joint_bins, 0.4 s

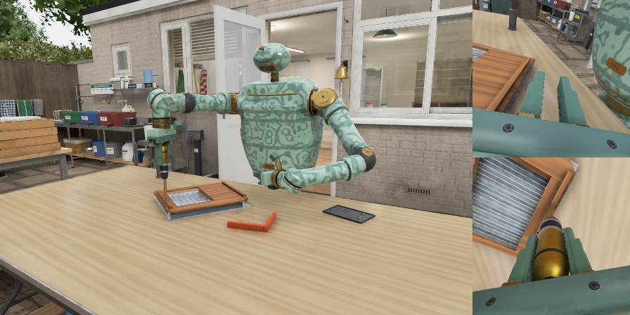R joints 104 11 -90 43 -126 112 75, 661 -148 952, 0 -1 -100, 98 18 0, 30. L joints 44 42 -54 93 164 -89 111, 382 83 874, -42 -90 -8, -91 42 0, 18. Torso joints 259. Base. Camera 1456 730 1182, -80 -56 -19, -57 82 -2

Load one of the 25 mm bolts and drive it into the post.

128 128 128 128 128 128 128 41 128 128 128 128 128 128 128 42 128 128 128 128
